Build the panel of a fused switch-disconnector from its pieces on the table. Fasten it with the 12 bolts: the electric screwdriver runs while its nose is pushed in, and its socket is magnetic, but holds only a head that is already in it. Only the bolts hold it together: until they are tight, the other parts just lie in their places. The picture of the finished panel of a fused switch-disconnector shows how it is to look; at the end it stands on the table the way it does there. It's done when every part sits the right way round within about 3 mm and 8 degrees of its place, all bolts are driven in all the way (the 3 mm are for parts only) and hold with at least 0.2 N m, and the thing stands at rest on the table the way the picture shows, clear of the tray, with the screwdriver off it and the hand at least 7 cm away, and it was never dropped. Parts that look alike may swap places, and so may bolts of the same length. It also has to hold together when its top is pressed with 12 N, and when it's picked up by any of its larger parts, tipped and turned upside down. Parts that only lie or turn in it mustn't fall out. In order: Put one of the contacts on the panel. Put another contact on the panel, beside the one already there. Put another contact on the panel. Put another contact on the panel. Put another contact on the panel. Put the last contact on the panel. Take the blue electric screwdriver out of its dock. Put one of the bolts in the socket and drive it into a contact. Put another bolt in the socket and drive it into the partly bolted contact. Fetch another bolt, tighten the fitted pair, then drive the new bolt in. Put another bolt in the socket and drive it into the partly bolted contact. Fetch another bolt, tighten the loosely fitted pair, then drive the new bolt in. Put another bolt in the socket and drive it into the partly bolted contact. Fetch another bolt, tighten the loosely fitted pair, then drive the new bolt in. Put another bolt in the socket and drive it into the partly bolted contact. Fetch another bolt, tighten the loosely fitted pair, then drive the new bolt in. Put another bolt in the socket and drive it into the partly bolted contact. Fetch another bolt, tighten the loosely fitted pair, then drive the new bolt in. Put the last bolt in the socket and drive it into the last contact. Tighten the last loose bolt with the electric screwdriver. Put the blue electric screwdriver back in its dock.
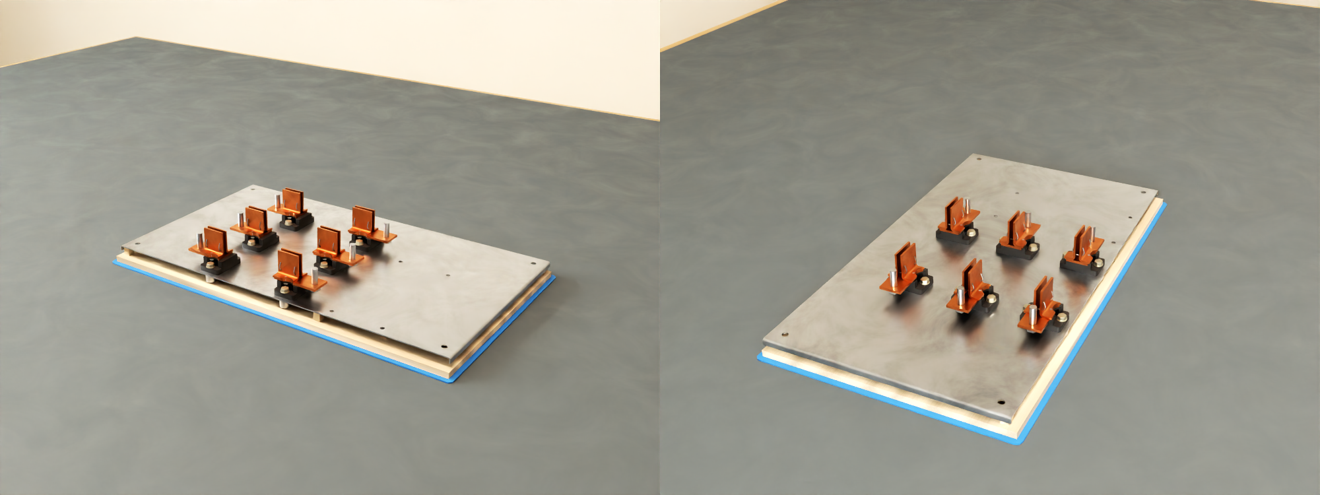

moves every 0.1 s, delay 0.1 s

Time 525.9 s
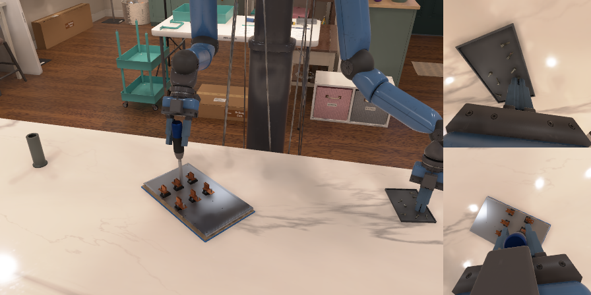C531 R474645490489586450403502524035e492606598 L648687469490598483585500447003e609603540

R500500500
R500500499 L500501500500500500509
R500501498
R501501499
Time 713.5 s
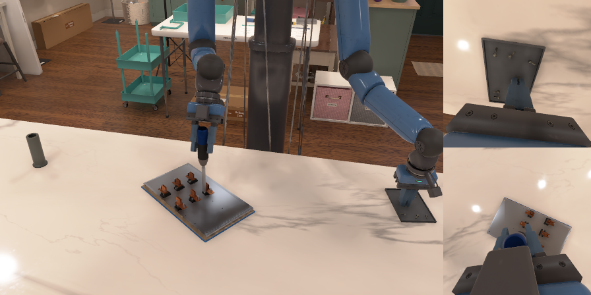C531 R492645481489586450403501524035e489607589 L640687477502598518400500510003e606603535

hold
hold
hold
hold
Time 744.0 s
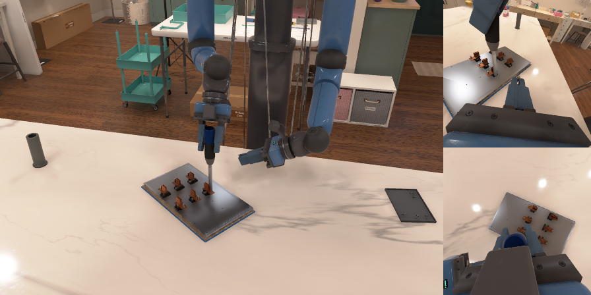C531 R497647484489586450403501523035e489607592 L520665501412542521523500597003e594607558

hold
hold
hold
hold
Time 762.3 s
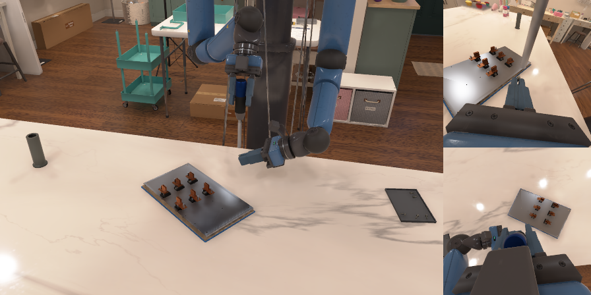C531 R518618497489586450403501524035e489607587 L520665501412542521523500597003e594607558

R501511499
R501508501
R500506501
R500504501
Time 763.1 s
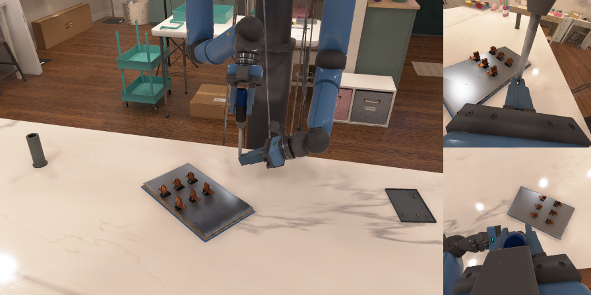C531 R519624497489586449403501524035e488607589 L520665501411541521523500597003e594607557

L498498501505500519500
R499502500 L498498500504500519500
L498498500504500518500
L498498500504500516500
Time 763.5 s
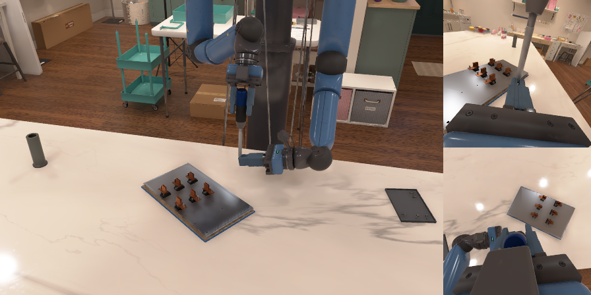C531 R519624497489586449403501524035e488607589 L519665501404515523523500597003e591606548

R499499501 L499497500502500509500
R498497501
hold
R499499501
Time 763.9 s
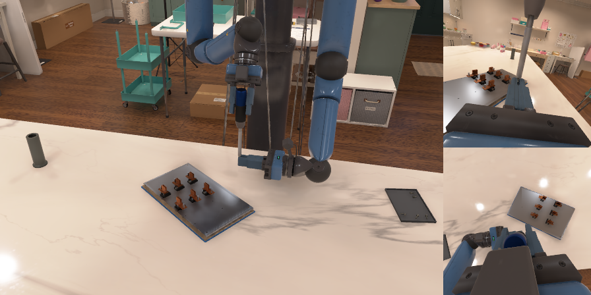C531 R518624497489586449403501524035e488607589 L519664501403500523523500597003e589604539

R499500501
R499502500
R500503500
R500504500 L501499500500500501500
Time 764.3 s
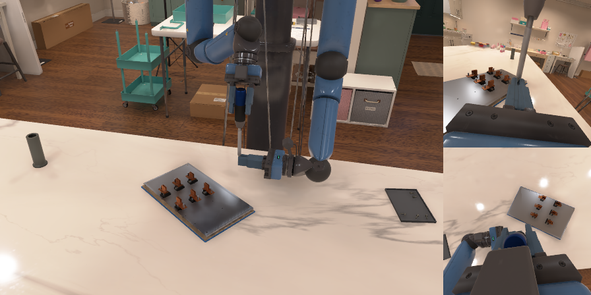C531 R518624497489586449403502524035e488607589 L519664501403500523523500597003e589604539

R500505501
R499505501 L500498500
R499505501
R499505501
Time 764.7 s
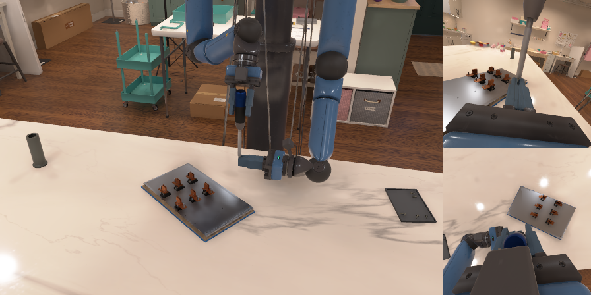C531 R518625497489586449403502524035e487607590 L519665501403501523523500597003e589604538

R500504501
hold
R500503500
hold
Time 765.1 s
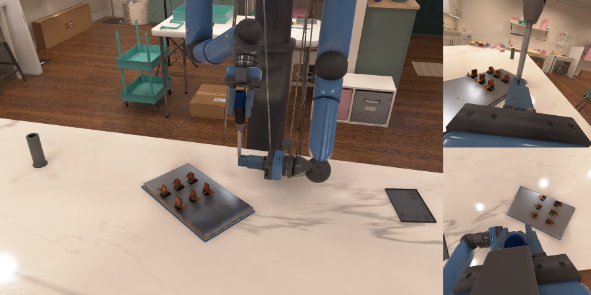C531 R518625497489585449403501523035e487607590 L519665501403501524524500597003e589604538

R500501501
R500500501
R500500500500500500500 L500500500500500500500
hold
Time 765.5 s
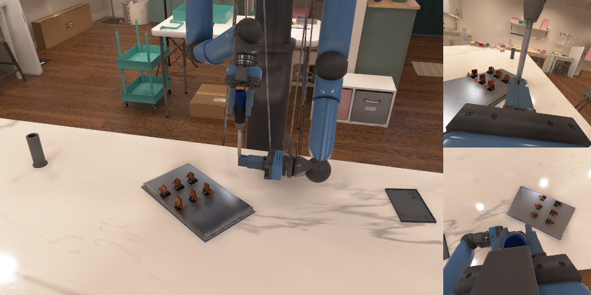C531 R518625497489585449403502523035e487607590 L519665501403500524524500597003e589604538

hold
hold
hold
L500498500
hold
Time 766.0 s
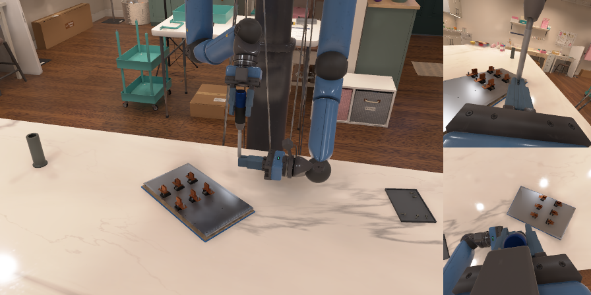C531 R518625497489585449403502523035e487607590 L519665501403501524524500597003e589604538

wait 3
R500500501 L500498501500500501500
R499499501 L500497501500500502500
R499500500500501501500 L500497501
R500500500500501501500
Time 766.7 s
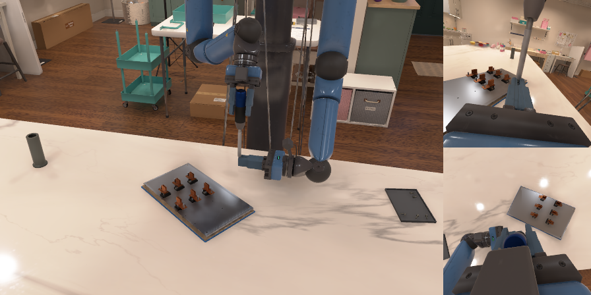C531 R518625497489585449403502523035e487607590 L519665501403501524524500597003e589604538

hold
hold
R499501500
hold
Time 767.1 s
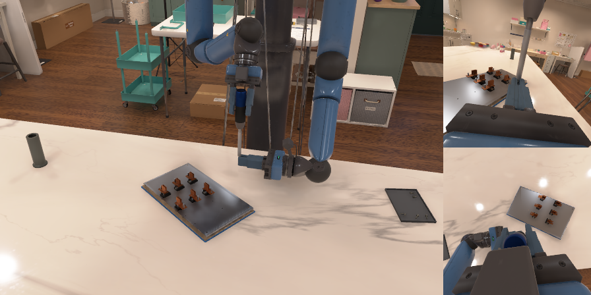C531 R518624497489586449403501524035e488607589 L519664501403500524524501597003e589604538

hold
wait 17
L500499500500500501514
L500499500500500501511
hold
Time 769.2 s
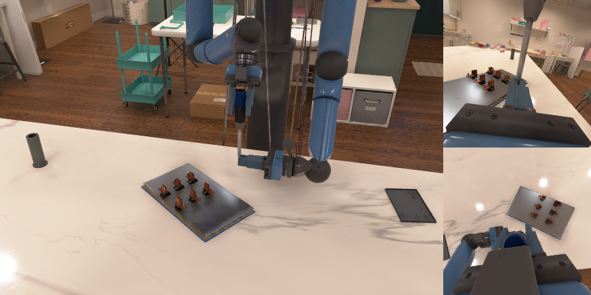C531 R518625497489585449403502524035e488607589 L519665501403500524524501597003e589604538

hold
hold
L501500501
hold
hold
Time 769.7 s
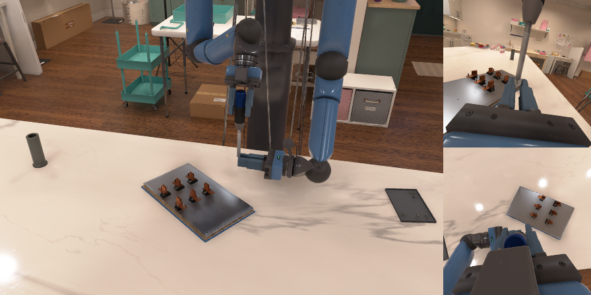C531 R518625497488585449403501524035e488607590 L519664501403499524524501597014e589604538

hold
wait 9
R499493500
R496487500
R484491496
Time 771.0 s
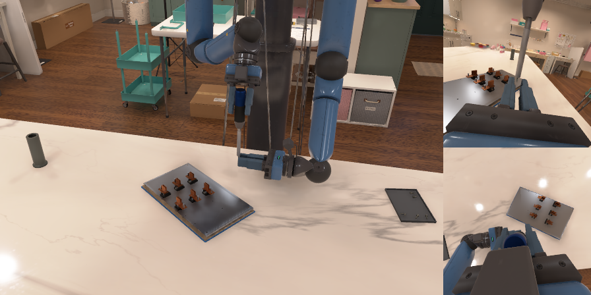C531 R518623497488585449403501524035e488607589 L519664501403499524524501597014e589604538

R470500491
R459506489 L507500499
R453508488 L516500496500500499497
R451508487 L529501492495503497509
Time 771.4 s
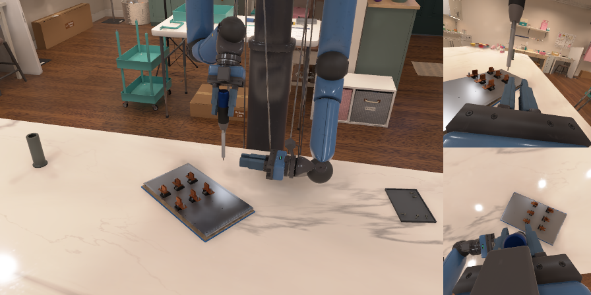C531 R504624493489586449403501524035e488607591 L521664501403500524524501597014e589604538

R452508486 L539503489489507494500
R452508486 L547504487484510490500
R452509487 L551506487480513488497
R455508488 L553507487479514487500
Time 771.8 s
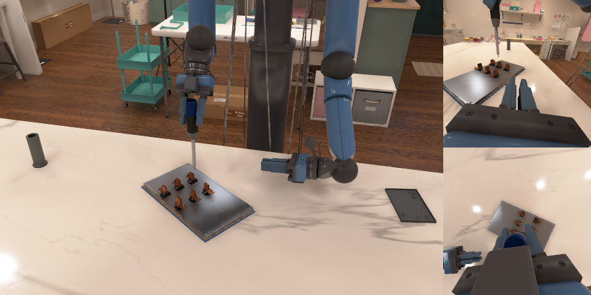C531 R485627487489586449403502524035e490607591 L536665497406512531532512594011e594604537

R460507490 L553507485478514486500
R470508493 L554506484478515486500
R482509496 L556505484478515486500
R491510498 L556505484478515486500
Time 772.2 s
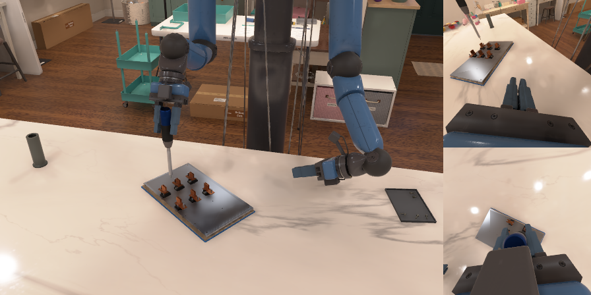C531 R467632483489585449403501524035e490607587 L563669489421546541558534575008e598603535

R496511499 L555505484478515487500
R499512500 L555505483478515487500
R500511500 L555506481478514486500
R500508500 L555506480478514486500
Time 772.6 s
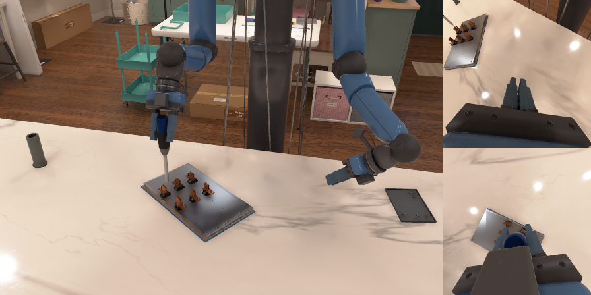C531 R465638482488585449403501524035e490607587 L587671482441572536578541548008e601603534

L555505480478515486500
L555505480478515486500
L555505479478514486500
R501499501 L555505478477514486500
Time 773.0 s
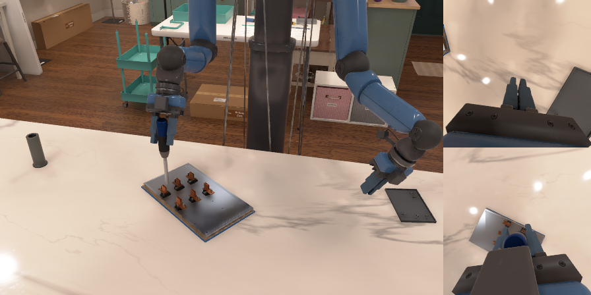C531 R465639482488585449403501524035e490607587 L611674473463591518593534517008e604603535

L555504478477514486500
L555502478478514485500
L553500479478514486500
L545503482481512488500
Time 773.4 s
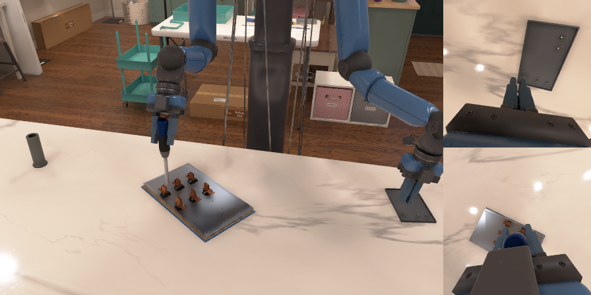C531 R465639482488585449403501524035e490607588 L635675463484598492598515489008e606603537

L535507485486509490500
L521511490491505494500
L509513495495502497500
L503510498
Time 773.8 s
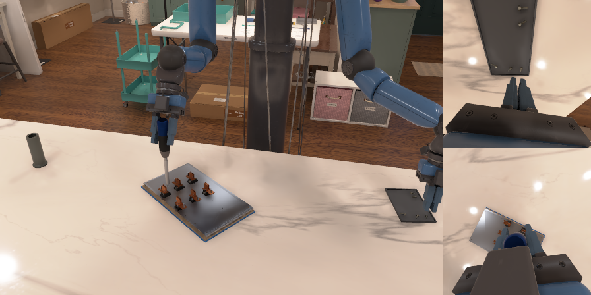C531 R465639482488585449403501524035e490607588 L648679458493597476597501476008e609603538

hold
hold
hold
hold
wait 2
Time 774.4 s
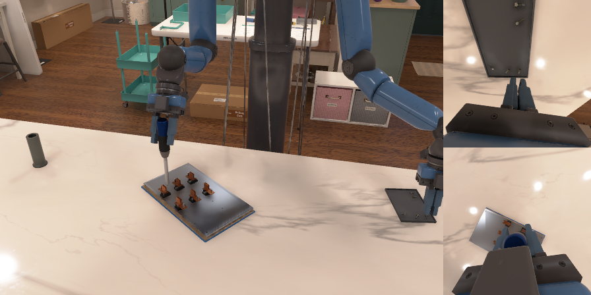C531 R465639482488585449403501524035e490607588 L648680458494597475597500476008e609603537

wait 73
L500501501
R501501500 L501504501
R501503500 L501508501
R501505500 L501507501
R500506500 L501505501
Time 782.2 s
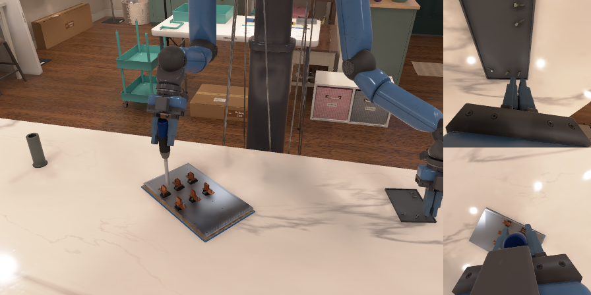C531 R465640482488585449403501524035e490607588 L648682458494597475597500476008e610603537

R500505500 L501504500
R500504500 L500504500
R500503500 L500503500
R500502501 L500502500
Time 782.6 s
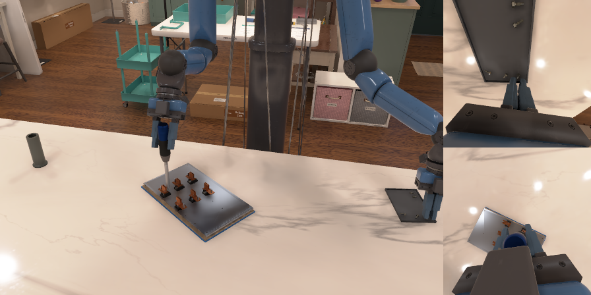C531 R466642481488585449403501524035e490607588 L649684458494597475597500476008e610602536

R501501501 L500502500
R501501501 L499503501
L500502501
L500502501
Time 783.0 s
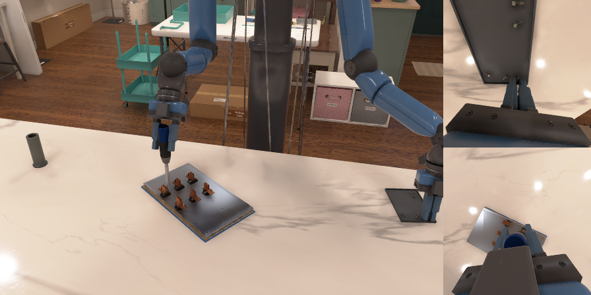C531 R466644482488585449403501524035e490607588 L649686458494597474597500476008e610602536

R500499500
L500501500
hold
R500499501
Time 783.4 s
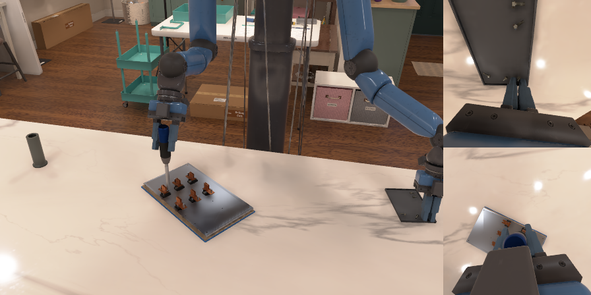C531 R466644482488585449403501524035e490607588 L649686458494597475597500476008e611602536

R500500501
R500500501
hold
R500499499
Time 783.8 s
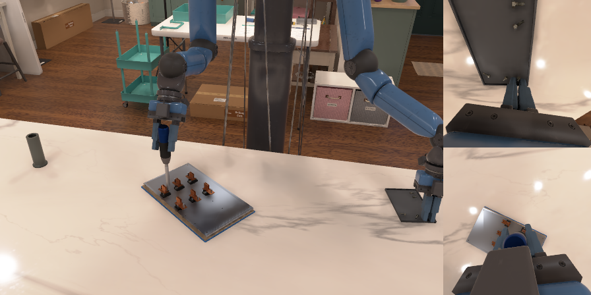C531 R466644482489585449403501524035e490607589 L649686458494597475597500476008e611602536

R501499498
R501499498
R501499500
R501499502
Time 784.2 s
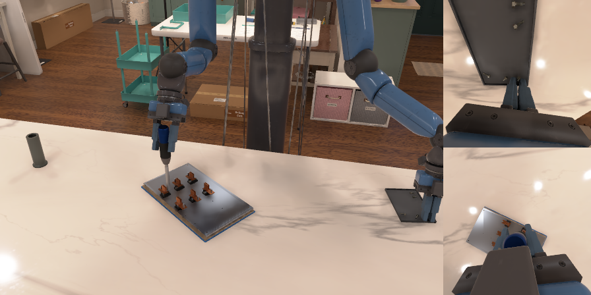C531 R466644481488585449403501524035e490607588 L649686458494597475597500476008e611602536

hold
R500499502
R500500500
R500500499
